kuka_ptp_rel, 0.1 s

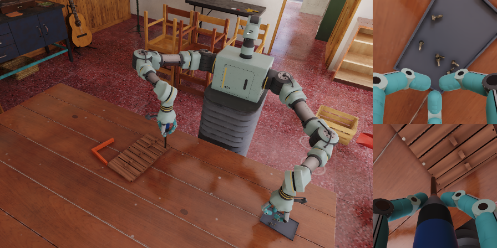R joints 100 45 -103 110 -116 101 18, 464 -222 147, -2 -2 -100, -96 -26 3, 21, tips 0 -19 146, 16 8 146, -18 7 146. L joints 74 48 -79 70 -129 101 47, 573 385 41, 1 -4 -100, 55 83 -3, 13, tips 0 15 132, 13 -7 132, -13 -8 133. Torso joints 314. Base. Camera 1290 244 997, -71 -30 -64, -45 89 8

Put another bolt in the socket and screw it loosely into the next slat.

R: PTP_REL {A1 -0.11, A2 0.03, A3 -0.02, A4 0.02, A5 -0.07, A6 -0.10, A7 0.04}
R: GRIP(6.1)
R: SET_middle({middle_x -0.1, middle_y 0.8, middle_z 1.0})
L: PTP_REL {A1 -0.14, A2 -0.12, A3 -0.05, A4 -0.15, A5 -0.31, A6 -0.08, A7 0.92}
L: GRIP(12.9)
